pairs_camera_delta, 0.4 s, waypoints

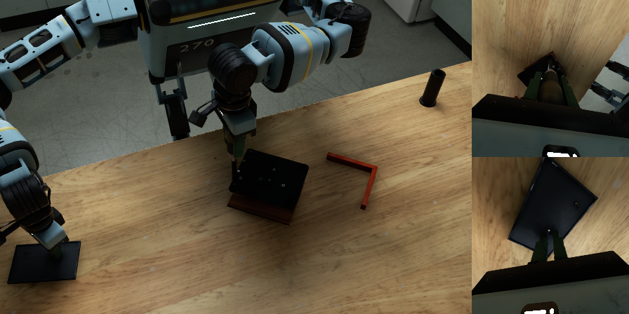R -412 211 1137, 0 64 77, -76 -50 42, 12. L -4 -26 1058, 1 64 77, -42 -69 58, 35. Camera 1022, -1 -64 -77

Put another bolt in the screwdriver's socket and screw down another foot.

R: position x=+0 y=+2 z=+2 | L: position x=+0 y=-1 z=+0 rotation rx=+0.0 ry=+0.1 rz=+0.3 grip=-35
